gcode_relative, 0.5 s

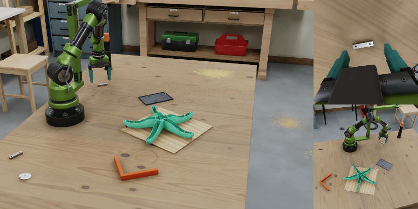R 10 393 37, 0 0 -100, -81 -58 0, 84. Camera 788 -1380 809, -23 87 -44, 97 25 -1

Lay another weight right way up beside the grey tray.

G91 G1 X3.3 Y1.3 Z-10.3 A0.0 B0.0 C0.2 S63.2
